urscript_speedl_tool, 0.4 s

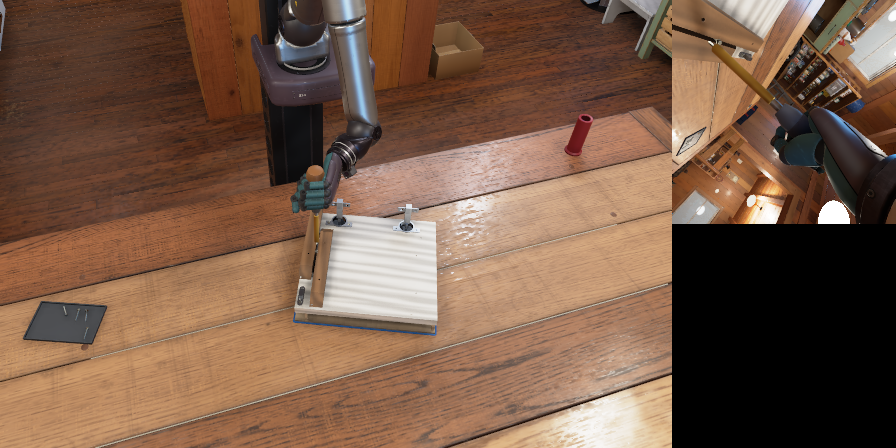R -93 854 850, -95 5 -30, 30 20 -93, 0, tips 35 63 103, 20 37 69, 5 35 70, -9 28 69, -21 27 69. Base. Camera 1087, 1 74 68, 100 -1 0

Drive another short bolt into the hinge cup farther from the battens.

speedl(in_tool([-0.039, -0.007, -0.013, 0.00, 0.00, 0.00]), a=5)
rq_move(255)
set_thumb([0.000, 0.000, 0.000])
set_index([0.000, 0.000, 0.000])
set_middle([0.000, 0.000, 0.000])
set_ring([0.000, 0.000, 0.000])
set_little([0.000, 0.000, 0.000])
set_base([0.000, 0.000, 0.000])
